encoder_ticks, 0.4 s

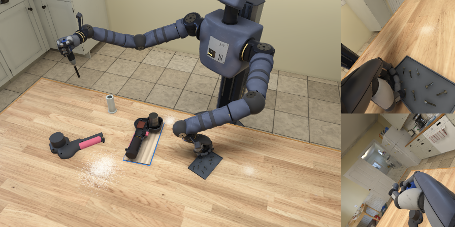R joints 61 39 -8 55 90 -48 38, 760 -411 352, 50 87 -1, 87 -50 0, 0, tips 38 64 103, 20 39 69, 6 37 69, -9 34 68, -23 32 67. L joints 87 31 -110 70 100 -107 -154, 521 293 2, 7 18 -98, 96 -27 2, 0, tips 18 -40 105, 20 -52 107, 6 -43 69, -10 -40 61, -21 -40 55. Torso joints 581. Base. Camera 1151 725 1016, -49 -52 -70, -73 69 0
2739,2494,1958,2678,3075,1501,2486,0,38,64,103,20,39,69,6,37,69,-9,34,68,-23,32,67,3041,2404,799,2842,3190,835,297,0,18,-40,105,20,-52,107,6,-43,69,-10,-40,61,-21,-40,55,581,0,0,2048

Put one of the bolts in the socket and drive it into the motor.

2741,2497,1955,2680,3072,1499,2490,0,35,74,97,20,45,51,5,43,50,-10,40,47,-23,38,45,3061,2416,811,2864,3198,812,307,0,19,-51,98,22,-40,100,6,-43,64,-10,-41,58,-21,-40,52,581,0,0,2048
